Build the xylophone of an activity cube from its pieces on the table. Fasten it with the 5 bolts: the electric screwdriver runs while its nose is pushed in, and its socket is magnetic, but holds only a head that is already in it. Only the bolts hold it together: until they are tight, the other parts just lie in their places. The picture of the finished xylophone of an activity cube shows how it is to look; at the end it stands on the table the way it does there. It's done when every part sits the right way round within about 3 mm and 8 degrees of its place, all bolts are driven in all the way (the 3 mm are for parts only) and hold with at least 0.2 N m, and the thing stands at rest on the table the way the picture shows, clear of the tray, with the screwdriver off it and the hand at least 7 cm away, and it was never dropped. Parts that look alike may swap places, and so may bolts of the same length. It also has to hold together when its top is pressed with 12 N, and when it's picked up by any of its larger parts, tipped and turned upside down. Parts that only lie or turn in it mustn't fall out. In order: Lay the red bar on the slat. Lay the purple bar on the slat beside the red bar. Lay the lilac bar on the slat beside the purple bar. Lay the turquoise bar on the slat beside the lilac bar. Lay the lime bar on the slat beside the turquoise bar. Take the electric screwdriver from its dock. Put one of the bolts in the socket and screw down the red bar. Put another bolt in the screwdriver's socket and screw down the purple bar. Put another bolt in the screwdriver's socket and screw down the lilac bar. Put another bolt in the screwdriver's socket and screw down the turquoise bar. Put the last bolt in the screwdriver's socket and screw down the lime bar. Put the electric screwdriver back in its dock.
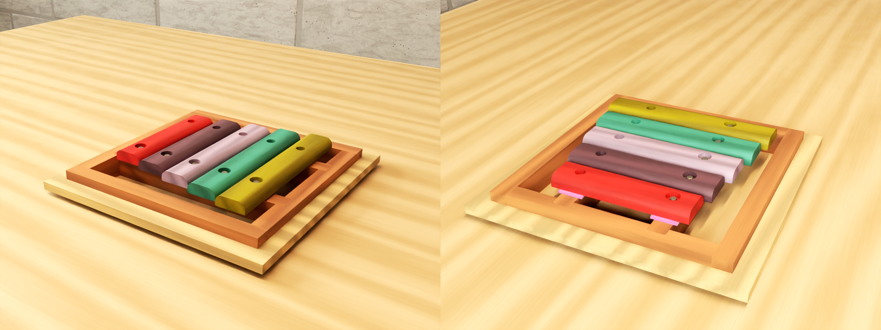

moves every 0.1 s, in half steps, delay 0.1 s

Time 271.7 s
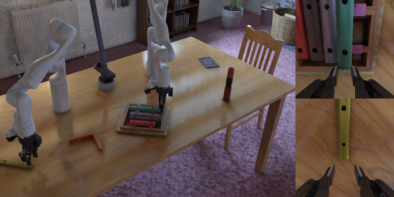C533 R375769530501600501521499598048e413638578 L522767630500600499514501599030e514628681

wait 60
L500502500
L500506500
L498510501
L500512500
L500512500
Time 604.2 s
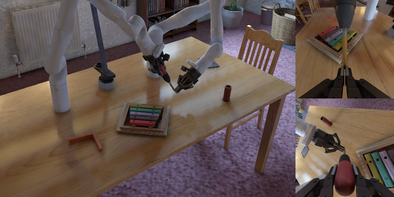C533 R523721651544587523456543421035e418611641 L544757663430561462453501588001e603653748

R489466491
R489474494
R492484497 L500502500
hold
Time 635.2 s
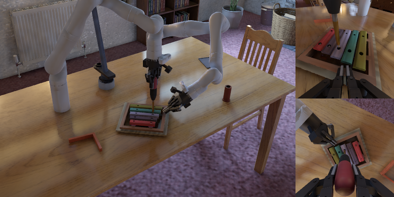C533 R511725622500600499448499415035e437620641 L528770630422561486483501599005e600671700

hold
hold
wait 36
R499500498
R499502498
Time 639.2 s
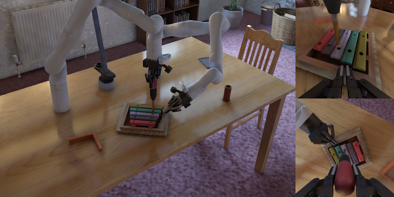C533 R511725622500600499448499415035e437620641 L528770630422561486483501599005e600671700

R499504498
R500506500
R500506500
R500504500
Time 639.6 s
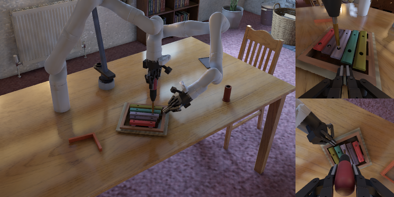C533 R511727621500600499448499415035e437620641 L528770630422561486483501599005e600671700

R500504500
R500504500
R501504502
hold
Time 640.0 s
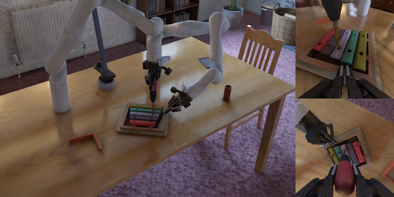C533 R511728622500600499448499415035e438621641 L528770630422561486483501599005e600671700

R500502500
hold
R500500500
R500498500
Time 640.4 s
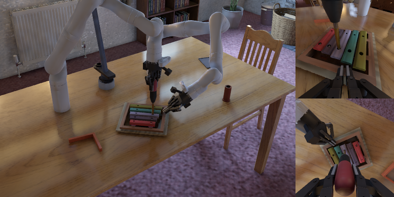C533 R511729622500600499448499415035e438621641 L528770630422561486483501599005e600671700

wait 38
R500500500
R500504500
R500508500
R500510500
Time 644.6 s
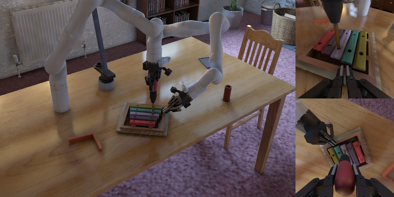C533 R511729622500600499448499415035e438621641 L528770630422561486483501599005e600671700

R500510500
R500514500
R500514500
hold
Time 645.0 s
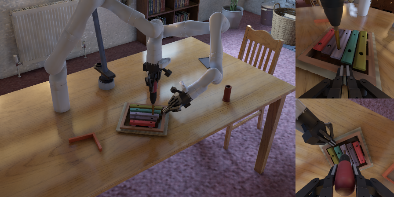C533 R511731622500600499448499415035e439621641 L528770630422561486483501599005e600671700

R498512501
hold
hold
R500512500
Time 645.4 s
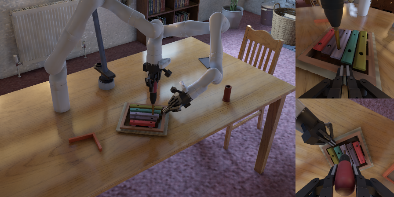C533 R511731622500600499448499415035e439621641 L528770630422561486483501599005e600671700

hold
hold
hold
hold
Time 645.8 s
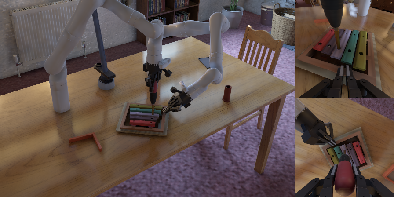C533 R511731622499600499448499415035e439621641 L528770630422561486483501599005e600671700

R497512500
hold
hold
hold
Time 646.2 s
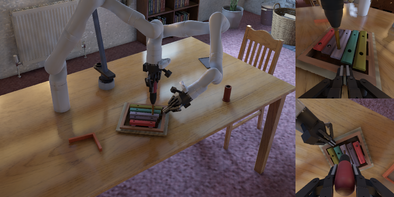C533 R511731622500600499448499415035e439621641 L528770630422561486483501599005e600671700

R498512501
hold
hold
R500512500
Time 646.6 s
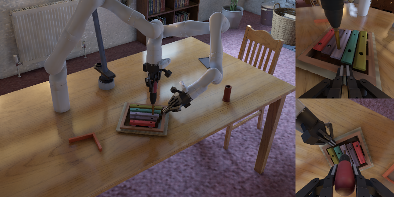C533 R511731622500600499448499415035e439621641 L528770630422561486483501599005e600671700

hold
hold
hold
R499512498
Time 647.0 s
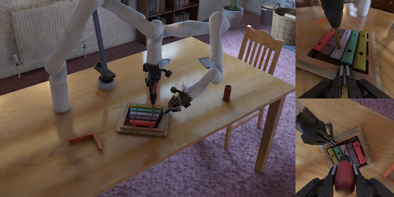C533 R511732622499600499448499415035e439622641 L528770630422561486483501599005e600671700

hold
hold
hold
R498512501
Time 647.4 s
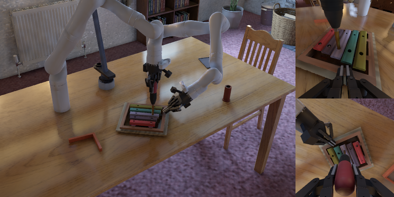C533 R511732621499600499448499415035e439622641 L528770630422561486483501599005e600671700

hold
hold
hold
hold
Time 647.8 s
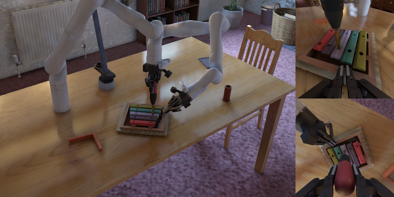C533 R511732622500600499448499415035e439621641 L528770630422561486483501599005e600671700

R497512500
R498514501
hold
hold
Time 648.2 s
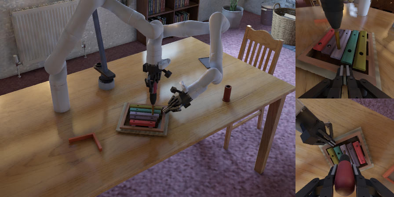C533 R511732622500600499448499415035e439622641 L528770630422561486483501599005e600671700

hold
hold
hold
hold
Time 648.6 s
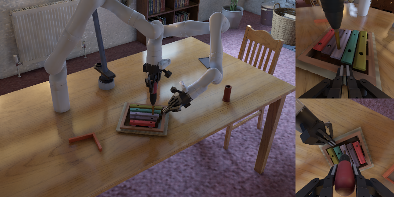C533 R511732622500600499448499415035e439622641 L528770630422561486483501599005e600671700

hold
hold
hold
hold
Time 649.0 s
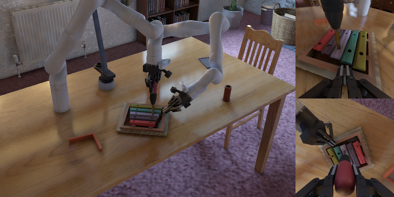C533 R511732622500600499448499415035e439622641 L528770630422561486483501599005e600671700

R498512501
hold
R499514498
hold
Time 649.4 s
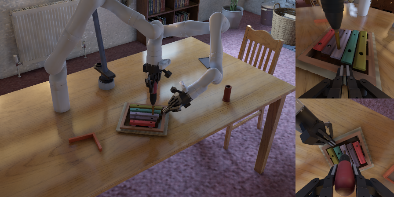C533 R511732622500600499448499415035e439622641 L528770630422561486483501599005e600671700

hold
hold
R498512501
hold
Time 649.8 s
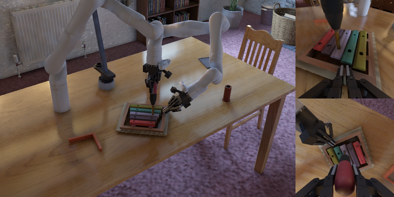C533 R511732622500600499449499414035e440622641 L528770630422561486483501599005e600671700

hold
hold
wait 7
R497508500
R497506500
